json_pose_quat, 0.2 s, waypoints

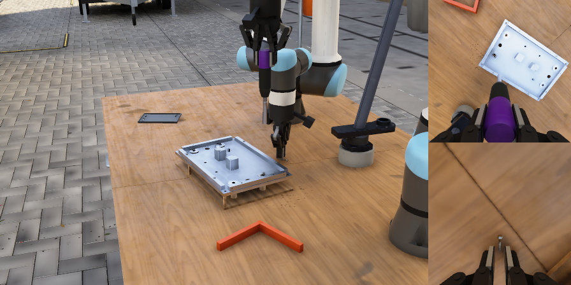R 207 -72 794, 0 0 -100, 62 79 0, 12. L 299 50 1111, -1 -1 -100, 71 -71 0, 31. Camera 708 1235 1393, -21 -90 -38, -97 24 -4
{"right": {"position": [0.207, -0.072, 0.794], "rotation": [0.001, 0.326, 0.945, 0.001], "gripper": 0.012}, "left": {"position": [0.299, 0.050, 1.111], "rotation": [0.004, 0.924, 0.382, -0.007], "gripper": 0.031}}

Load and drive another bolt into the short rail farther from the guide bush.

{"right": {"position": [0.207, -0.072, 0.790], "rotation": [0.001, 0.328, 0.945, 0.002], "gripper": 0.013}, "left": {"position": [0.299, 0.050, 1.110], "gripper": 0.000}}
